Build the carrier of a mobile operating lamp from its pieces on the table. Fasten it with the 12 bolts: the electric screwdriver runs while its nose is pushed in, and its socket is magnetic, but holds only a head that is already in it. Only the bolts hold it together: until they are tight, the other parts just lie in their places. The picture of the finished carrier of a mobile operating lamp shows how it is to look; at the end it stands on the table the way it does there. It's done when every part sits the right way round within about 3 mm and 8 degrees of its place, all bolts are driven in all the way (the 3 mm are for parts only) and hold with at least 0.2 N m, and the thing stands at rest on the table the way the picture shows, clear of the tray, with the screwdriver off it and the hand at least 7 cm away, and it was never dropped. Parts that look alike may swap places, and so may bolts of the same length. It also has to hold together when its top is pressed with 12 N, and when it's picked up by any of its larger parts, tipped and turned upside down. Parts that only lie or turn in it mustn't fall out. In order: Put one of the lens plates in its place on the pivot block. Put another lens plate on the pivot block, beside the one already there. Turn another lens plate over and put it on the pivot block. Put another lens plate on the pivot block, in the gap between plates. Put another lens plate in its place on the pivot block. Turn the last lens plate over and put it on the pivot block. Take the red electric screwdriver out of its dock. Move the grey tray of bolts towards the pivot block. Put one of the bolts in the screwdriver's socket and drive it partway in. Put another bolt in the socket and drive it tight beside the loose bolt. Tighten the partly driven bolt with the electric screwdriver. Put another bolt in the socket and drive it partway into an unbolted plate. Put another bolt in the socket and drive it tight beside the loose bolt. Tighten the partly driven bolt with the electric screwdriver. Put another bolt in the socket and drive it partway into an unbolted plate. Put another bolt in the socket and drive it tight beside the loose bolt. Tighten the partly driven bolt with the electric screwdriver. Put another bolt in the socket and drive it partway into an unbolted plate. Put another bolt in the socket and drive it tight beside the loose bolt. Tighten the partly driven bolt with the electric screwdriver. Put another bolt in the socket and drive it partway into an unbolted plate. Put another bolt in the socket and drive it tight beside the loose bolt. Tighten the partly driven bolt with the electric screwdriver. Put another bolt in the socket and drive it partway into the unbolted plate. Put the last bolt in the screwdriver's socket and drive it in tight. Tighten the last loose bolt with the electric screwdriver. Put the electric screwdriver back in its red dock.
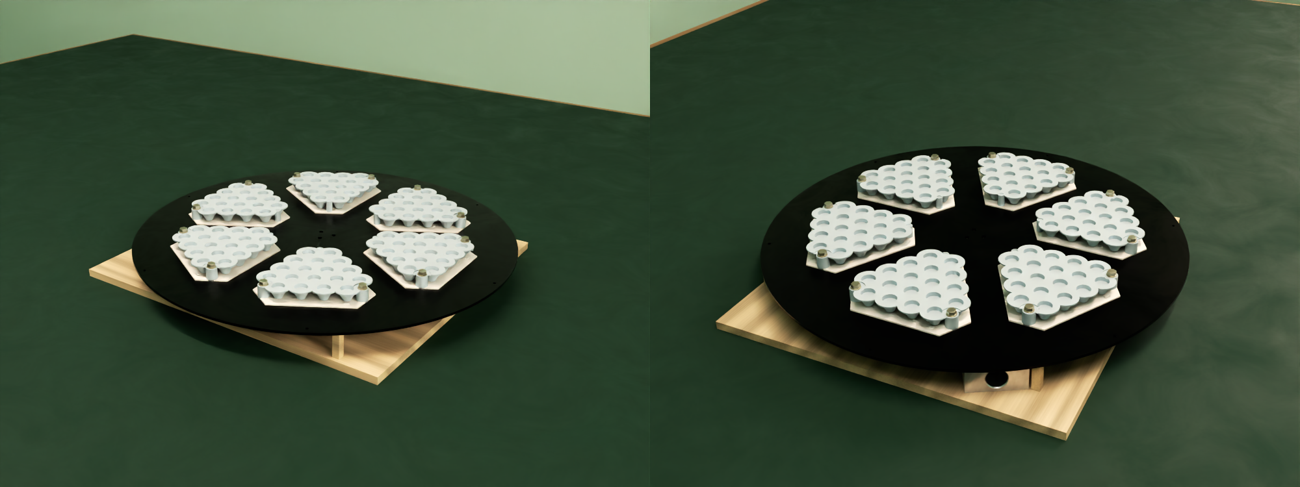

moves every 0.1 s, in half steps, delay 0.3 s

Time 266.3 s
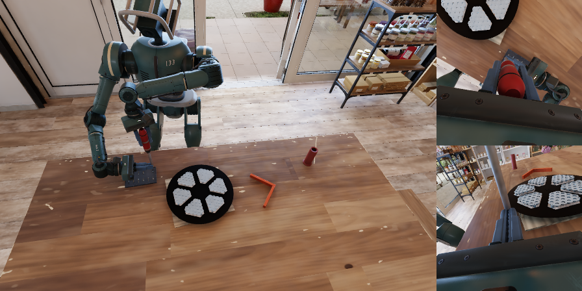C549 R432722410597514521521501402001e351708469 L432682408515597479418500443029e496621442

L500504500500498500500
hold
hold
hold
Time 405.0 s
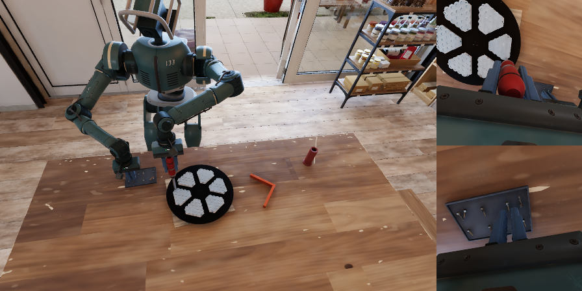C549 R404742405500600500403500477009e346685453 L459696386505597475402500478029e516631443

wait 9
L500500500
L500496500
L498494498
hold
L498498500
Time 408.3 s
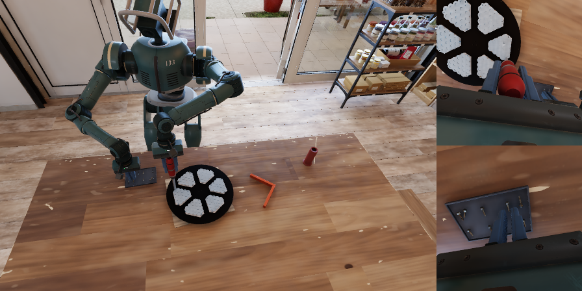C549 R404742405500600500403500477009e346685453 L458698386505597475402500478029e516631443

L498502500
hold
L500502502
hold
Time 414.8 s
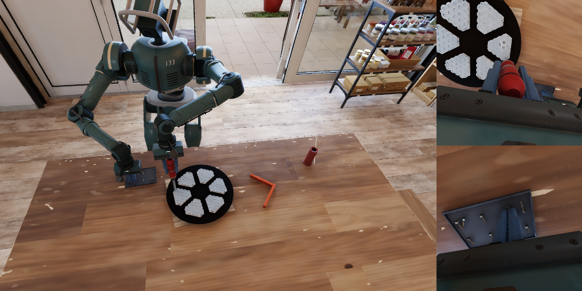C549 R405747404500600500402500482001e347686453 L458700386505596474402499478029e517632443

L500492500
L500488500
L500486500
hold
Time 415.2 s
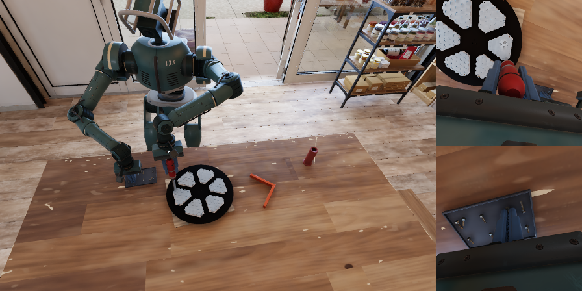C549 R405747404500600500402500482001e347686453 L458700386507597475403500474029e516632442

hold
hold
hold
hold
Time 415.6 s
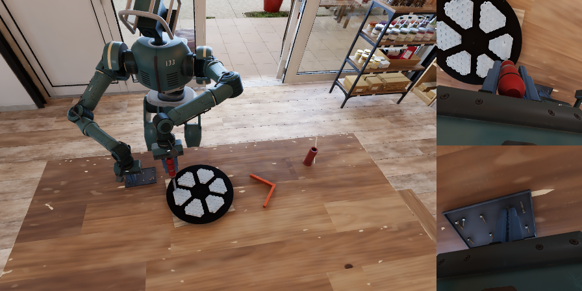C549 R405747404500600500402500482001e347686453 L459698386507597475403500474029e516632443

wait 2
R500500500 L500498500
R500496500 L500494500
R500488498 L500488500
R500474498500498498500 L495478505500502500500
R504466499501494496500 L488468511500506500500
R510464500501486487500 L473460518500516500500
R515468503502478479500 L459454527500526500500
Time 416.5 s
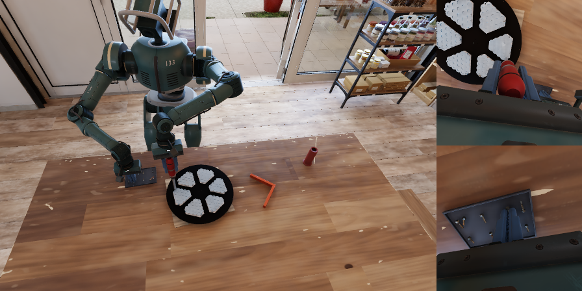C549 R405746404500600500402500482001e347686453 L459697386507597475403500474029e516631443

R521476504502466469500 L445452538502536500500
R528482506502458461500 L438452544502540500500
R530486508499454455500 L438456546500542502500e482476504
R530486508494454452500 L440458545498542502500
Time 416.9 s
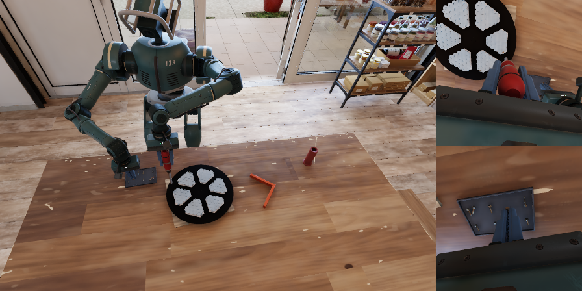C549 R407738404509600502404509472001e345684453 L453689390504597475401500485029e515628444

R530486508490454451500 L442464545498540500500
R530484506486456452500 L445472540500536500500
R530484506484460452500 L459486529500528500500
R528486506482464453500 L476498521498518500500
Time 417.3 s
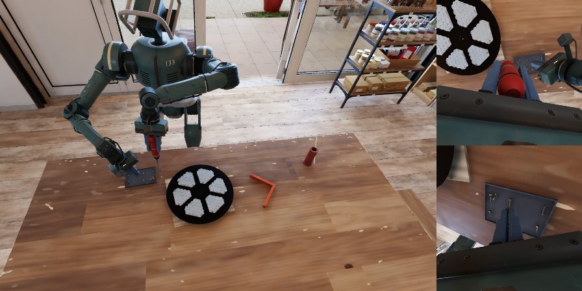C549 R413735406539592508426536443001e341687457 L440679400495597475401499517029e511623445

R527486504478466452500 L488506511
R527484504473466450500 L496506503500502500500
R527484504471470449500
R528482506469474447500
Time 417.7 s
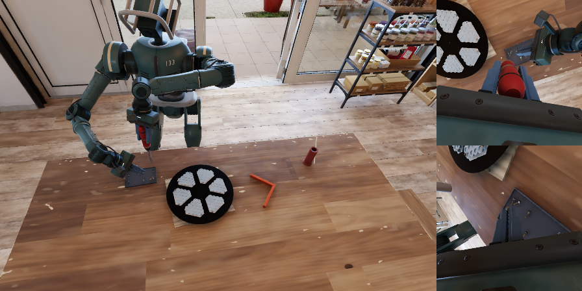C549 R420731407566574514463548420001e340692461 L431676407490596476407500537029e508622444

R528480506466476446500
R524482507467480448500
R520484506468486454500
R518486507471490461500
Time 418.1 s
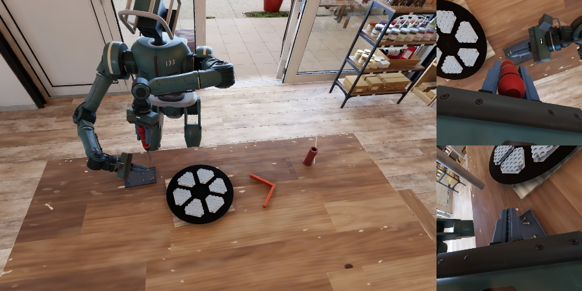C549 R426727408586548518500535406001e343700465 L430677407490596476408500538029e508622444

R511490504480492472500
R507496503488496482500
hold
R500498502
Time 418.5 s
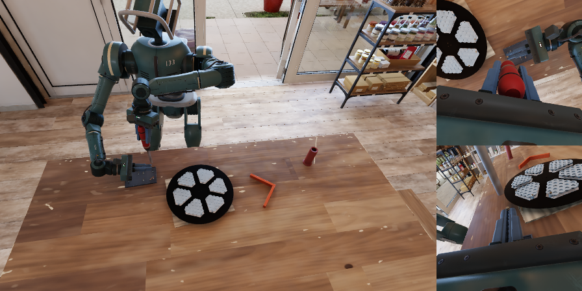C549 R431723409596520520519508402001e350707468 L430677407490596476408500538029e508622444

R500498500500500500500
hold
hold
hold
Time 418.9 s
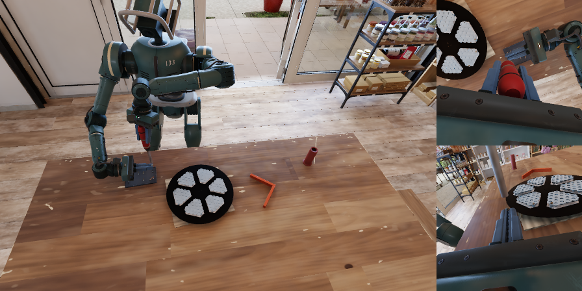C549 R432722409597513521521501402001e352709468 L430677407490596476408500538029e508622444

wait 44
L498502502
L498514502
L498522502
L498518500
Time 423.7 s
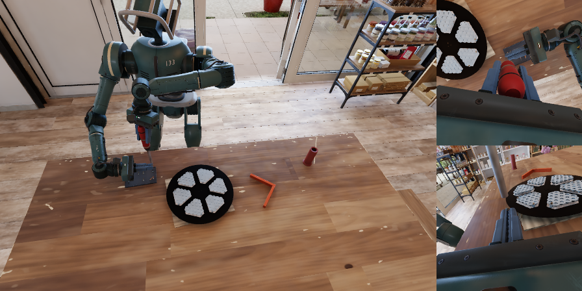C549 R432722409597513521521501402001e352709468 L430677407490596476408500538029e508622444

L498512500
L500508502
L502504502500490500500
L504502499502464500500
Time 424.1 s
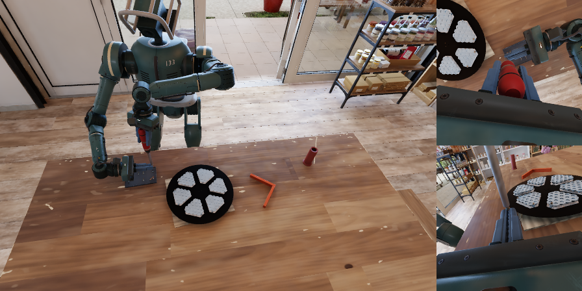C549 R432722409597513521521501402001e352709468 L430681408490596476408500538029e507624443

L504502499502444500500e476480501
Re507502503 L502502500500438500500
L504502501500436500500
R500498502500500498500 L504504501502436500500
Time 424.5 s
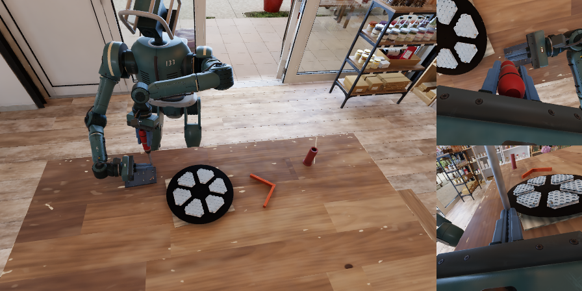C549 R432723409597514521521501402001e352709468 L430682407494597475402500521029e506623443

R500498500 L504500501500436500500
L503500504500436500500
L503500504500436500500
R500498500 L503502504500436500500e468490503
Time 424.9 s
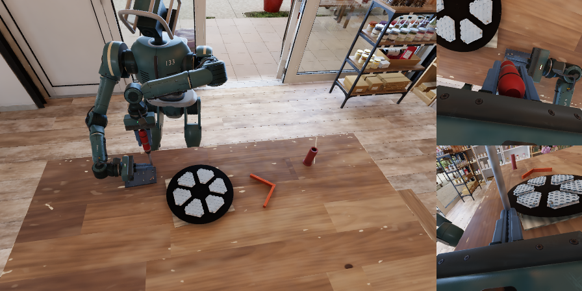C549 R432723410597513521521500402001e352709469 L431683407505597475402500479029e500620443

L502502502500446500500
L502502502500472500500
hold
L502502500500500500500
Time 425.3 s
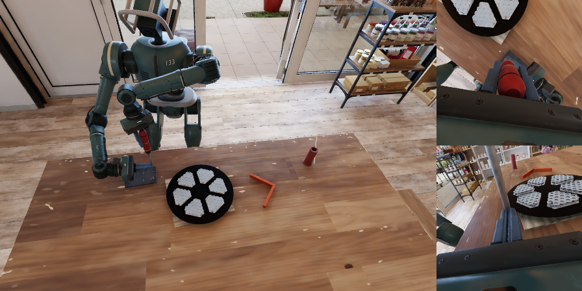C549 R432723409597513521521500402001e352709469 L432682408518597481427500431029e493618444

hold
L500502500
hold
hold
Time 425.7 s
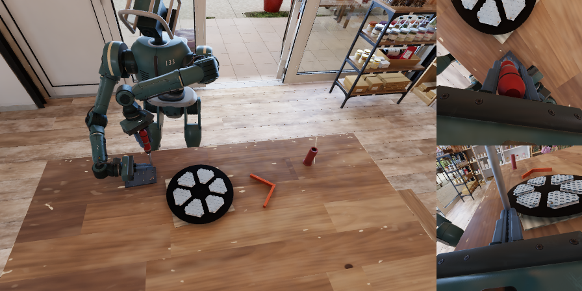C549 R432723409597513521521500402001e352709469 L432682408519597482433500426029e492618444

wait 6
R500498500500500500514
R500498500500500500506
hold
hold
hold
hold
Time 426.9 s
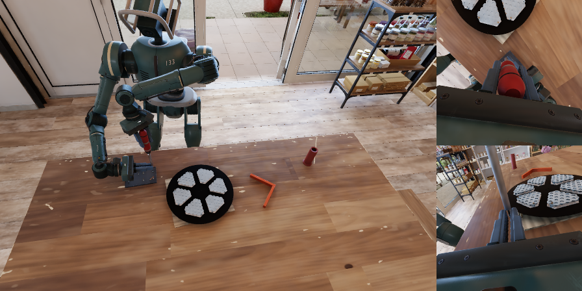C549 R432723409597514521521500402005e352709469 L432683408519597482433500426029e491618444

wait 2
L500500502
hold
R498498500 L500496500
R494498499 L500488500
R489498498502500502505 L504482497
R484502499506502509500 L506476491500504500500
